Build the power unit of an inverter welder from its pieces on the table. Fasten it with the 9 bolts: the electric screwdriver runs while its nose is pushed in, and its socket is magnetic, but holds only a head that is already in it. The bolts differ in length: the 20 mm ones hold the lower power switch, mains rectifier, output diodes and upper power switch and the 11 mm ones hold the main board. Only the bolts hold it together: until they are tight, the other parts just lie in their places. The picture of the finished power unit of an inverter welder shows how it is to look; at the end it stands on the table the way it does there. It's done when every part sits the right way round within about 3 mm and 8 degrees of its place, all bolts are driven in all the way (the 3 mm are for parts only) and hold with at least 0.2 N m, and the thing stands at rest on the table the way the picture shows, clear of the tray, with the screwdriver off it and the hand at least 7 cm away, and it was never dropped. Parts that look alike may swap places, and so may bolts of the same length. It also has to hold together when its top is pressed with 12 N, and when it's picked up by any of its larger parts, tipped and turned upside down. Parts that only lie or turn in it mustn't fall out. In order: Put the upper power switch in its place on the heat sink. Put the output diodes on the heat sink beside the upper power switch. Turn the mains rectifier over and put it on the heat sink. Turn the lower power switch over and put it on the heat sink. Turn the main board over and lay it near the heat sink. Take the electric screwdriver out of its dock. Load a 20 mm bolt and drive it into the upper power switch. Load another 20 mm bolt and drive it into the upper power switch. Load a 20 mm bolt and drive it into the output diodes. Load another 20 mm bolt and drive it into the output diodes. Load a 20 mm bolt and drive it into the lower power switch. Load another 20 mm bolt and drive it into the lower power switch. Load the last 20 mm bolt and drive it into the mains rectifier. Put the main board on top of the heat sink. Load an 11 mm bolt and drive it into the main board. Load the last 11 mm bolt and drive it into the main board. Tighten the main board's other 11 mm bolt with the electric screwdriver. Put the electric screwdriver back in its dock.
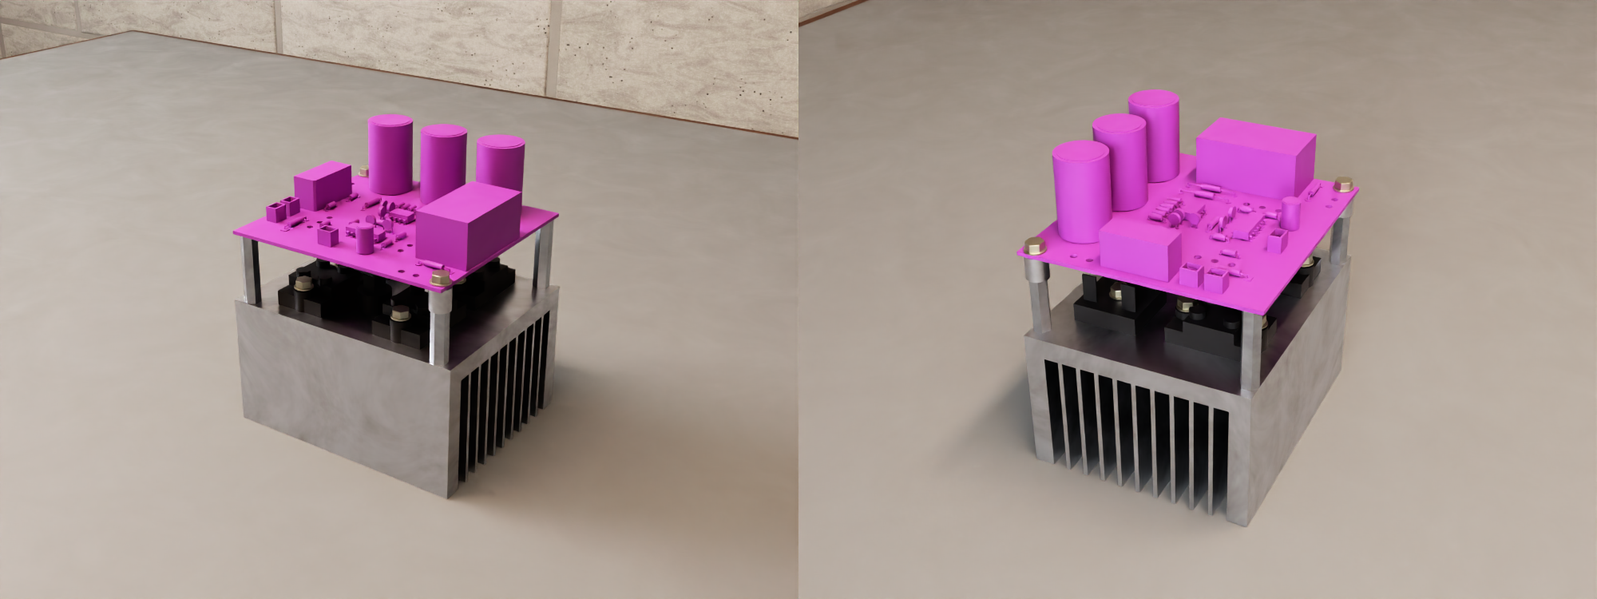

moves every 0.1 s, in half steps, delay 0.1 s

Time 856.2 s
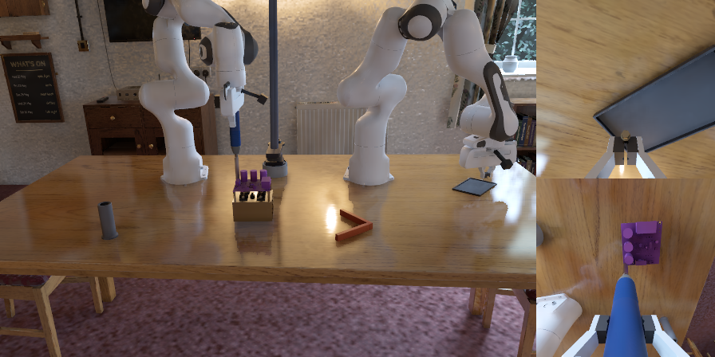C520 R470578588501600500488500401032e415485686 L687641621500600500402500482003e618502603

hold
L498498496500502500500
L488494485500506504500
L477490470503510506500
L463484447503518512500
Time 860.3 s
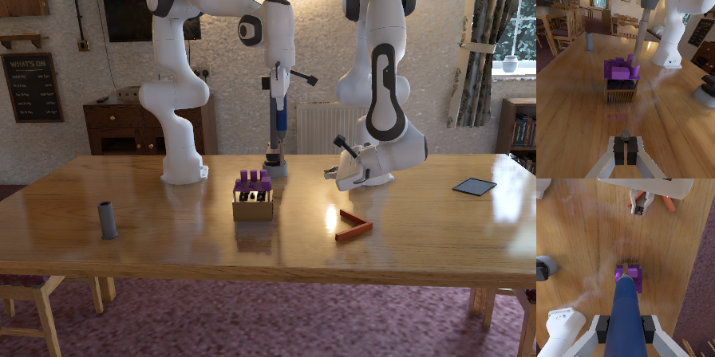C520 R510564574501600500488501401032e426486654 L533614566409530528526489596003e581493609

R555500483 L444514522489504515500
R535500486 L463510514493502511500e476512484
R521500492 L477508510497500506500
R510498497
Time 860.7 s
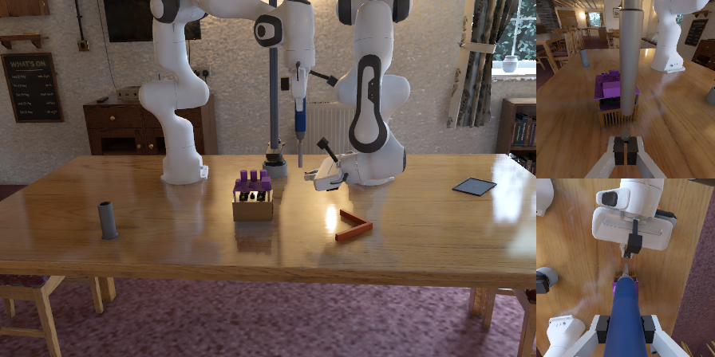C520 R521564571501600500488500401032e429489646 L521616571407522529529500596003e577496606

L498502500500500502500
hold
R500498500
hold
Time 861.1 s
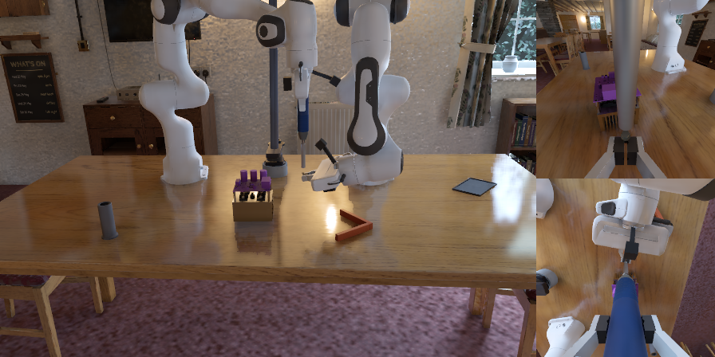C520 R522564571501600500488500401032e430489646 L521617571407522529529500596003e576496605

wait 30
R500506500
R500514500
R500518500
R500516500
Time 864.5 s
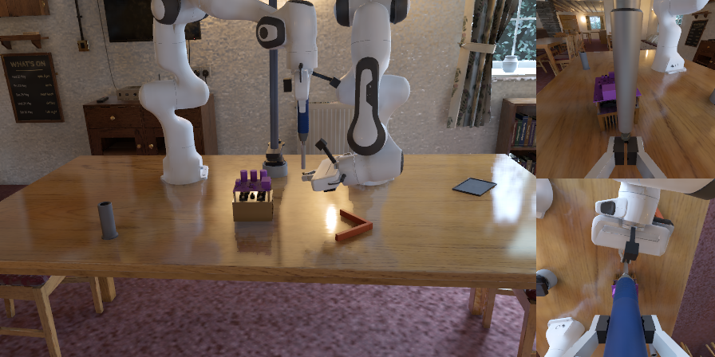C520 R521566571501600500488500401032e430489645 L521617571407522529529500596003e576496605

R500512498
R500510498
R500510500
R500512500 L500496500498500500500
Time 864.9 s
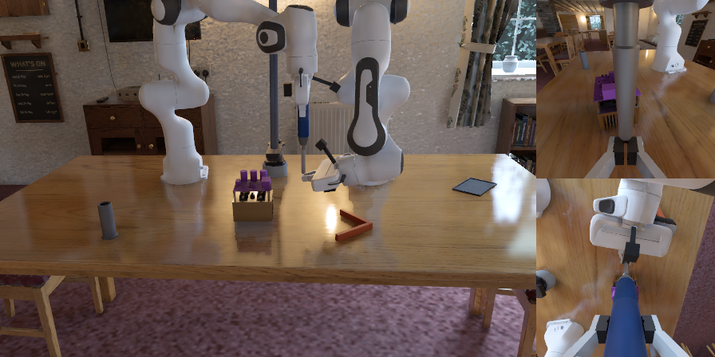C520 R522569571502600500488501401032e430489644 L521617571407522529529500596003e576496605

R500512500
hold
hold
hold
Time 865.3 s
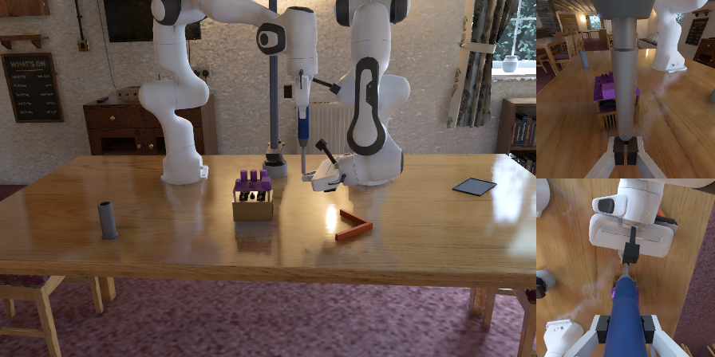C520 R522570571501600500488501401032e430490644 L521617571407522529529500596003e576496605

R500502500
R500496500
R500496500
hold
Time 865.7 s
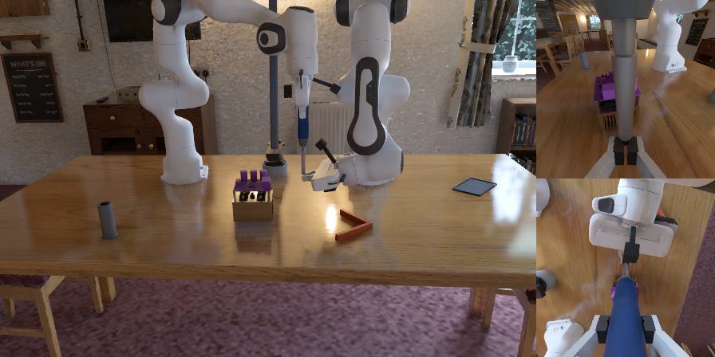C520 R522569571501600500488501401032e430489644 L521616571407522528529500596003e576496605

hold
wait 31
L498500500500500500514
L498500500500500500510
hold
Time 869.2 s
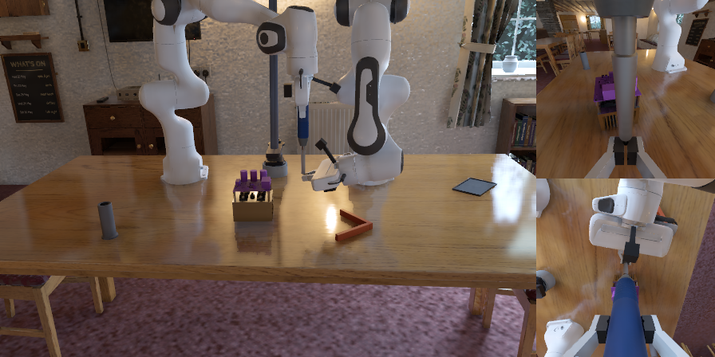C520 R522569571501600500488500401032e430489644 L521617571407522528529500596017e576496605

hold
hold
hold
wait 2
L506500499
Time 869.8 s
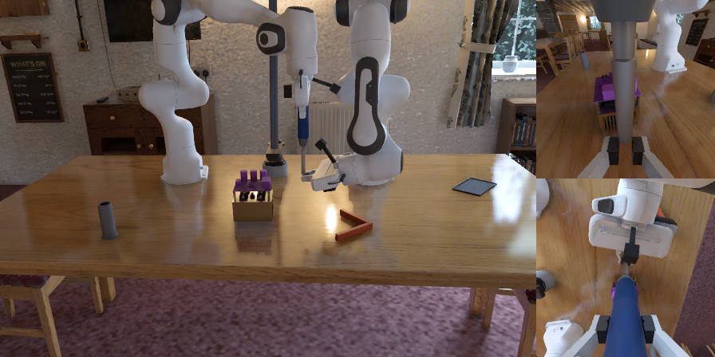C520 R522569571501600500488500401032e430489644 L521617571407522528529500596013e576496605

L518496496
R500492500 L533492491
R500478500 L545488486
R492462499 L547488485
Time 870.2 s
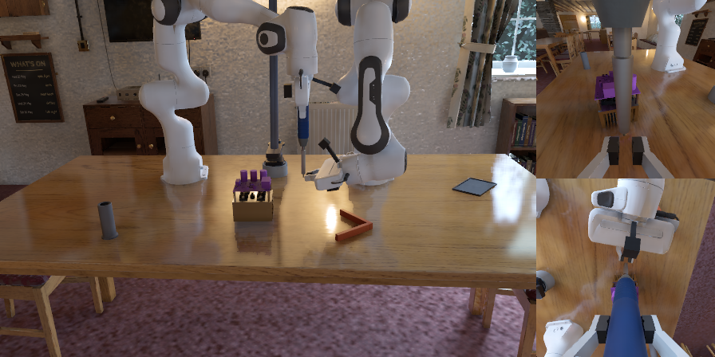C520 R522568571501600500488500401032e430489645 L526615570407522528529500596013e579495606

R465454491 L537490486
R434458482 L523494492
R409476473
R403498471
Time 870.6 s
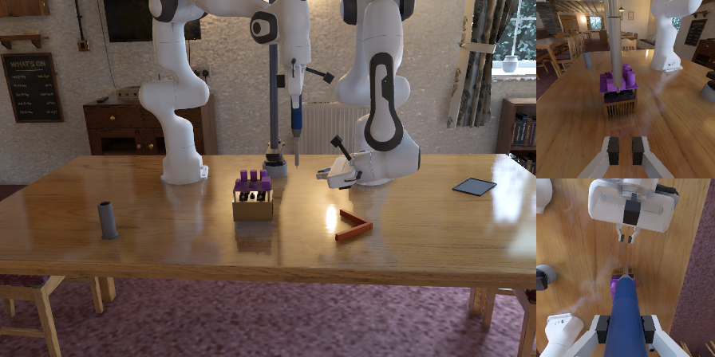C520 R510560567502600500488500401032e426486652 L533614567407522528529500596013e581495606

R407520475 L500500500
R428536481
R461552490
R490556497
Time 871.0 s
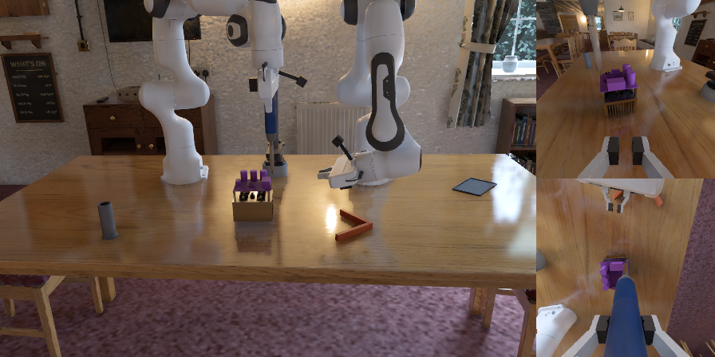C520 R495566563502600500488500401032e423485655 L533614567407522528529500596013e581495606

R502544502
R502526502
R500510500
hold
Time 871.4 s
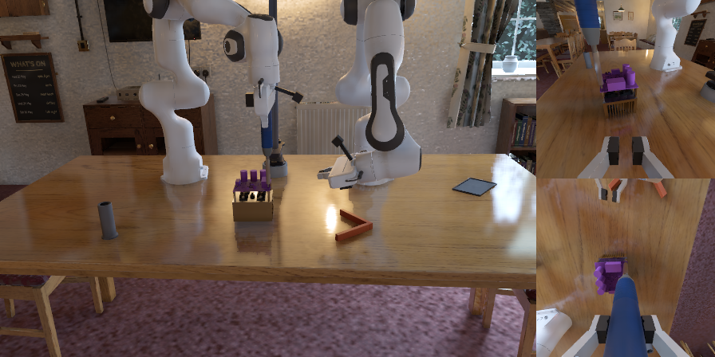C520 R495574563502600500488500401032e423486653 L533614567407522528529500596013e581495606

hold
hold
hold
hold
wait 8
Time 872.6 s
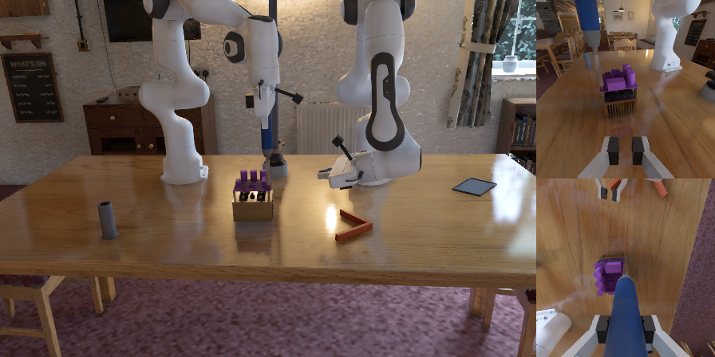C520 R495574563502600500488500401032e423486653 L533614567407522528529500596013e581495606

hold
hold
hold
hold
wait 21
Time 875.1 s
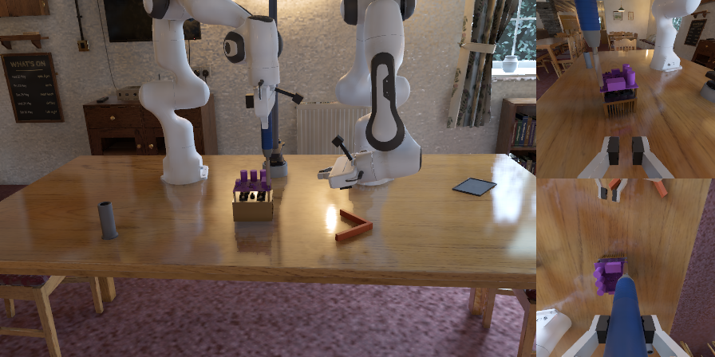C520 R495574563502600500488500401032e423486653 L533614567407522528529500596013e581495606

hold
hold
hold
hold
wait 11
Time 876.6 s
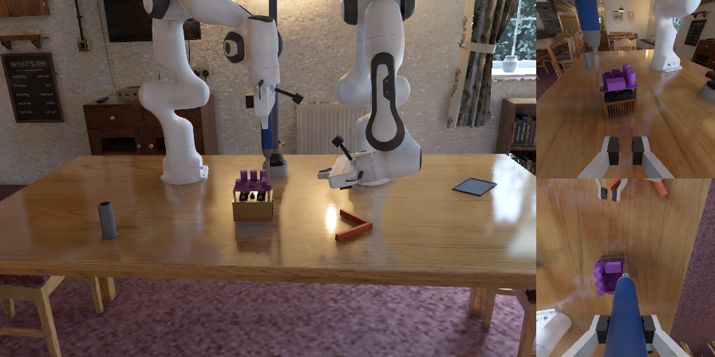C520 R495574563502600500488500401032e423486653 L533614567407522528529500596013e581495606

hold
hold
hold
hold
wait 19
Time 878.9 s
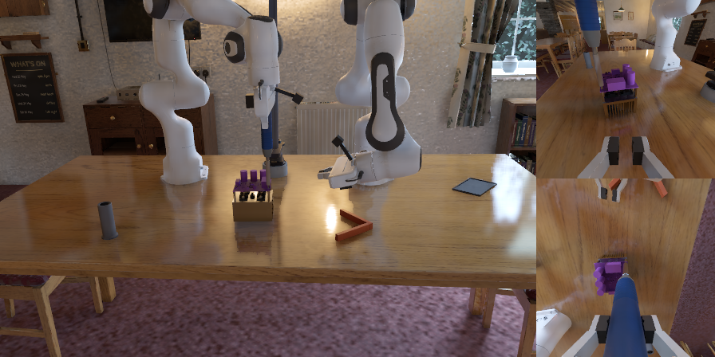C520 R495574563502600500488500401032e423486653 L533614567407522528529500596013e581495606

hold
hold
hold
hold
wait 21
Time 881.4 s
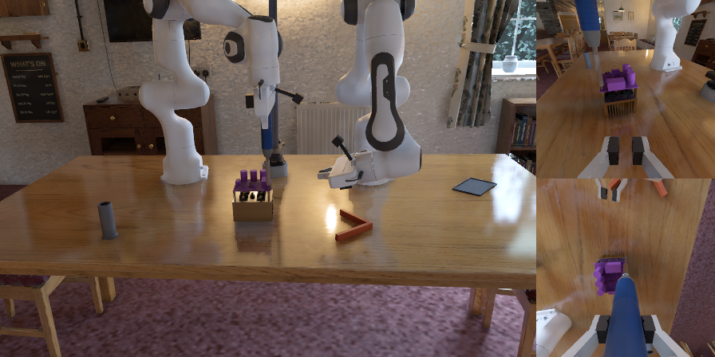C520 R495574563502600500488500401032e423486653 L533614567407522528529500596013e581495606

hold
R500500500
R500506500
R500508500
R500508500
hold
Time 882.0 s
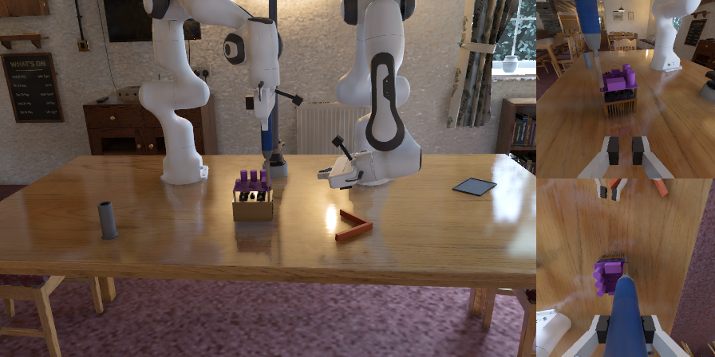C520 R495576563501600500488500401032e424486653 L533614567407522528529500596013e581495606

R500502500
hold
R500498500
hold
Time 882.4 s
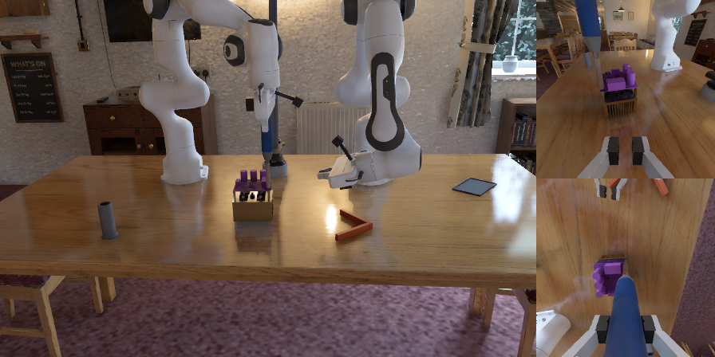C520 R495576563502600500488500401032e424486652 L533614567407522528529500596013e581495606

hold
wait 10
R500502500
R500504500
R500504500
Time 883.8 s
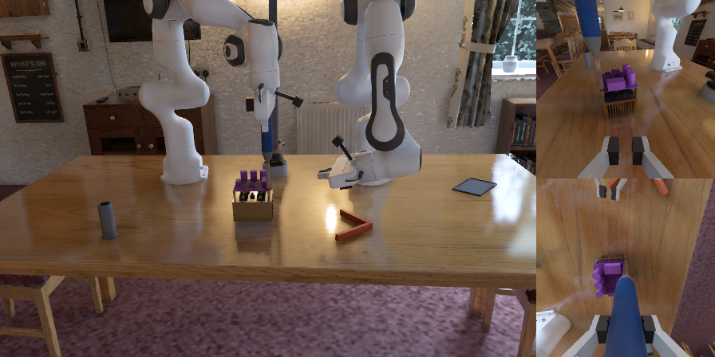C520 R495577563501600500488500401032e424486652 L533614567407522528529500596013e581495606

R500502500
R500502500
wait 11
R500502500
R500504500
R500508500
R500510500
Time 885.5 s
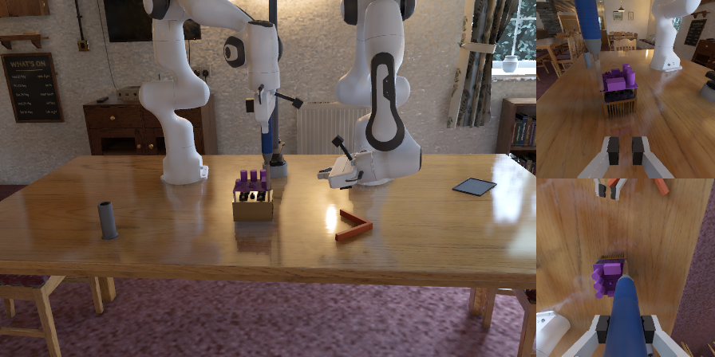C520 R495578563501600500488500401032e424486652 L533614567407522528529500596013e581495606

R500510500
hold
hold
hold
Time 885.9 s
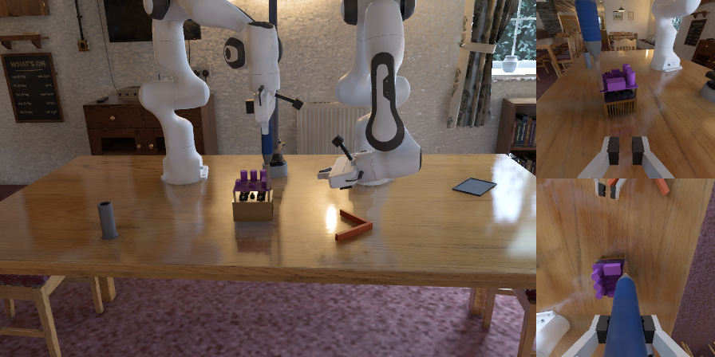C520 R495578563501600500488500401032e424486651 L533614567407522528529500596013e581495606

hold
hold
hold
hold
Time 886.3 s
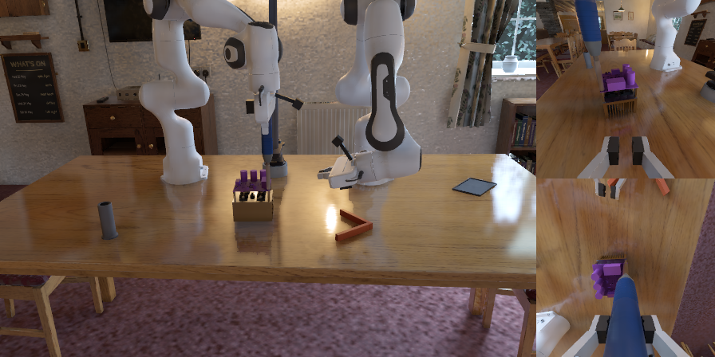C520 R495578563501600500488500401032e424486651 L533614567407522528529500596013e581495606

hold
hold
R500504500
R500502500
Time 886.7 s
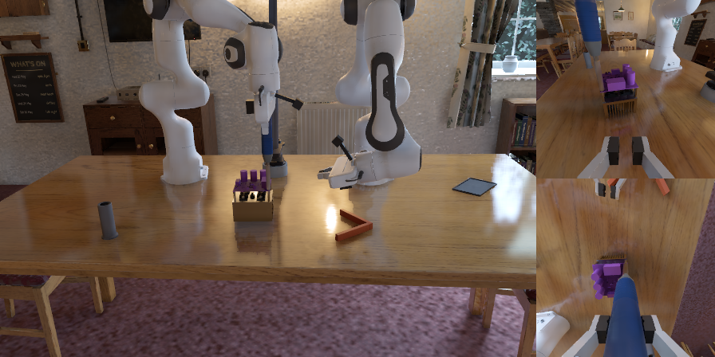C520 R495578563501600500488500401032e424486651 L533614567407522528529500596013e581495606

R500500500
R500498500
hold
hold
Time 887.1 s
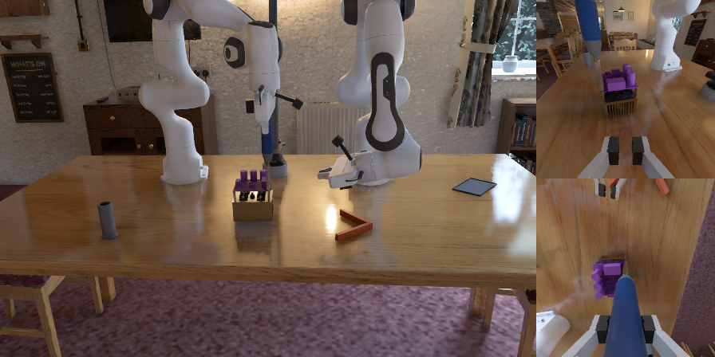C520 R495578563501600500488500401032e424486652 L533614567407522528529500596013e581495606

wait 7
R500502500
R500506500
R500508500
R500510500
R500510500
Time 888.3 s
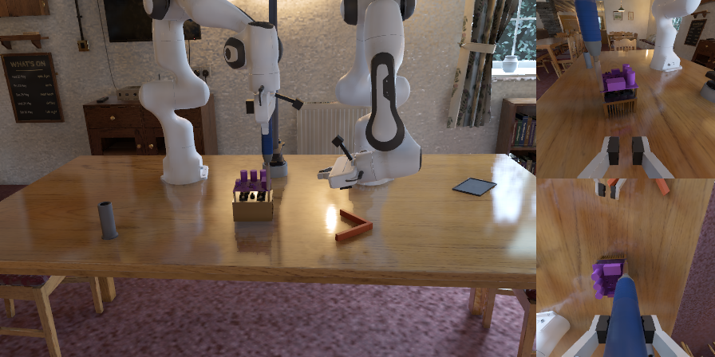C520 R495578563501600500488500401032e424486651 L533614567407522528529500596013e581495606

hold
R500508500
hold
R500508500
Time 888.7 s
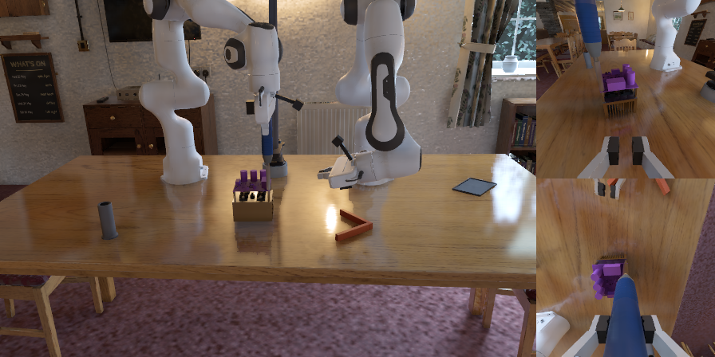C520 R495579563501600500488501401032e424486651 L533614567407522528529500596013e581495606

hold
R500508500
R500510500
hold
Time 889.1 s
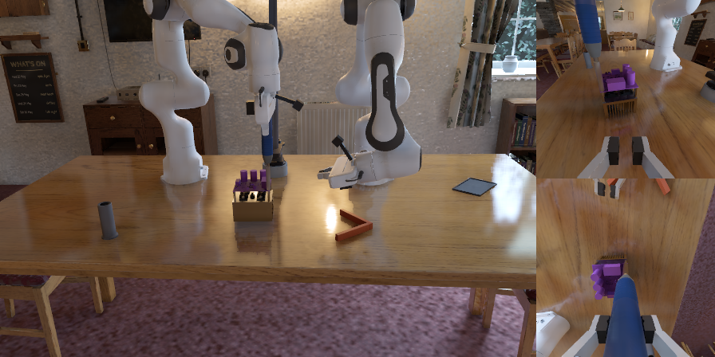C520 R495579563501600500488501401032e424486651 L533614567407522528529500596013e581495606

hold
hold
hold
hold
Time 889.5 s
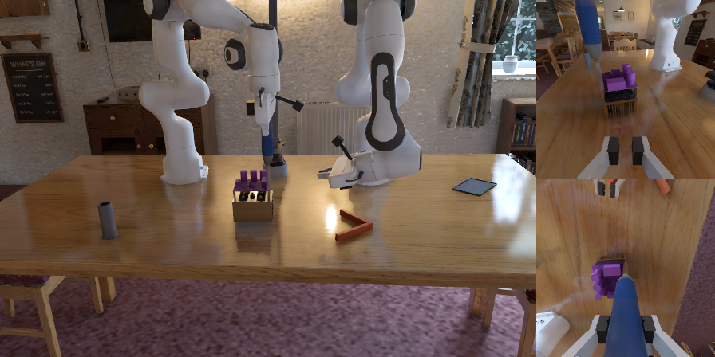C520 R495579563501600500488501401032e424486651 L533614567407522528529500596013e581495606

hold
hold
hold
hold
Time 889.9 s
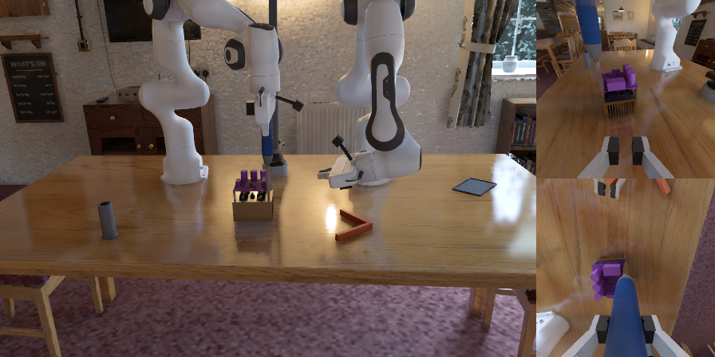C520 R495579563501600500488501401032e424486651 L533614567407522528529500596013e581495606

hold
hold
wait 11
R498506502
R498498502
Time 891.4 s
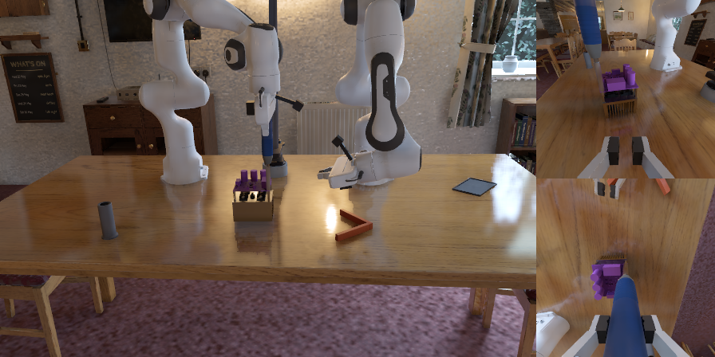C520 R495579563501600500488500401032e424486651 L533614567407522528529500596013e581495606

R500486500
R500472500
R500454500
R493432507
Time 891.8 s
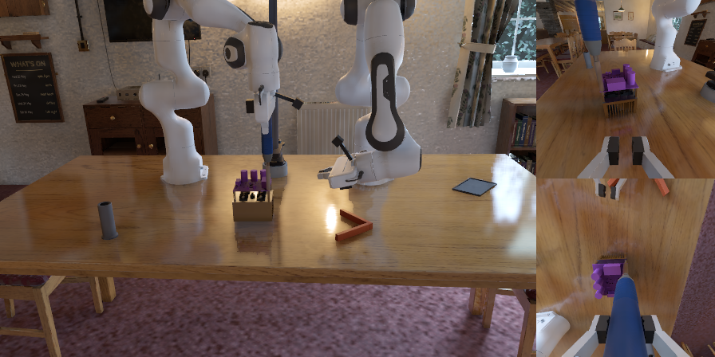C520 R495575563502600500488500401032e423486653 L533614567407522528529500596013e581495606

R481424516
R462440538
R440474560
R427496574
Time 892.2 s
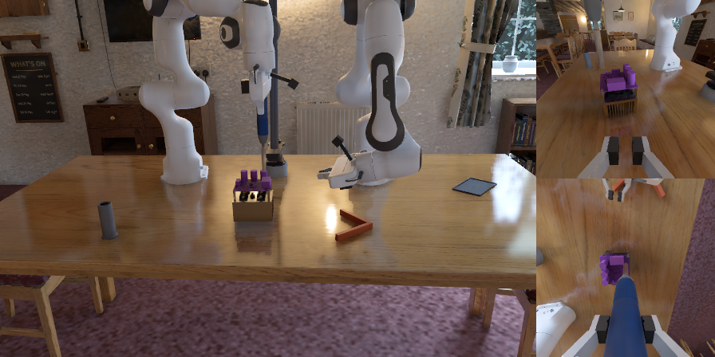C520 R489563569502600500488500401032e420484668 L533614567407522528529500596013e581495606

R423500576
R430510569
R440524560e484514578
R460540540
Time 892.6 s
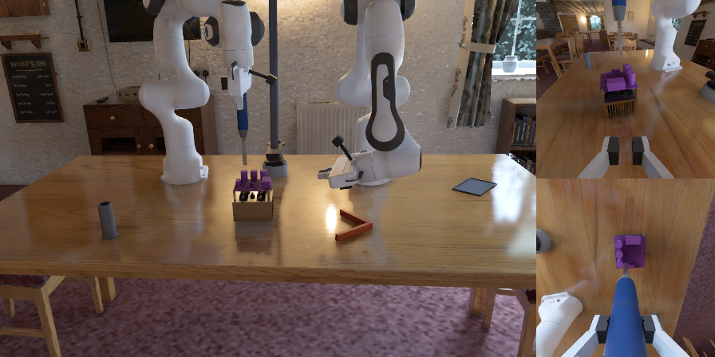C520 R474565584502600500488500401032e415486688 L533614567407522528529500596013e581495606

R483548516
R496546502
R500530500
R500512500
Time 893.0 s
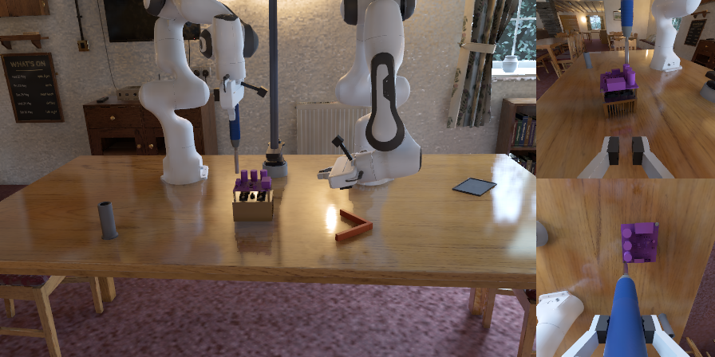C520 R470575588501600500488500401032e415486688 L533614568407522528529500596013e581495606

R500504500
hold
hold
hold
